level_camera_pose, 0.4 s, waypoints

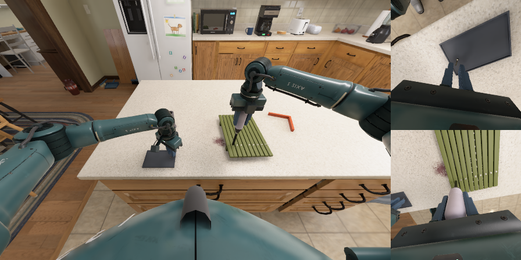R 186 356 404, 0 100 1, 100 0 3, 33. L -112 512 361, 0 100 0, -80 0 60, 14. Base. Head 0 45. Camera 548, 0 71 71, 100 0 0
R547589351500600501600500503033 L472628340500600500420500560014 B500500500 E500500

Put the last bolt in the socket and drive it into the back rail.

R547591351499600501600501504000 E499500
